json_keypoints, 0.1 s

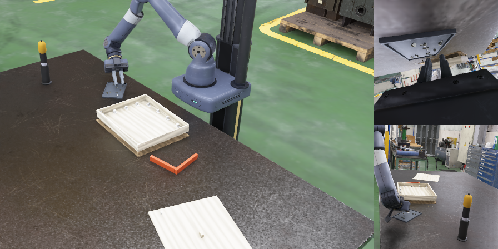R 366 -237 38, 37 75 -55, -90 43 -2, 20. Base. Camera 1514 1369 1062, -60 -59 -54, -73 68 5
{"arm": {"points": [321.1, -327.0, 103.2, 383.8, -245.8, 37.9, 347.7, -228.4, 37.1]}, "base": [0.0, 0.0, 0.000]}

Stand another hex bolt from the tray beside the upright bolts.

{"arm": {"points": [319.7, -328.0, 99.8, 382.6, -246.4, 35.1, 346.7, -228.6, 35.0]}, "base": [0.0, 0.2, 0.000]}
